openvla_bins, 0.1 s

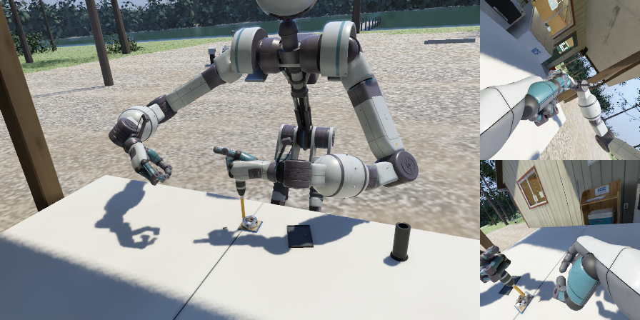R -236 59 1112, 81 57 16, -10 40 -91, 1, tips 24 43 133, 27 74 135, 9 54 92. L -37 -10 1134, -49 -32 81, 86 -33 39, 0, tips 84 -118 98, 32 -44 78, 7 -44 74. Base. Camera 675, -8 -92 -39

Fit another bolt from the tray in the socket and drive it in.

128 128 128 128 128 128 2 128 128 128 128 128 128 128 128 128 128 129 128 128 128 128 0 128 128 128 128 128 128 128 128 128 128 128 128
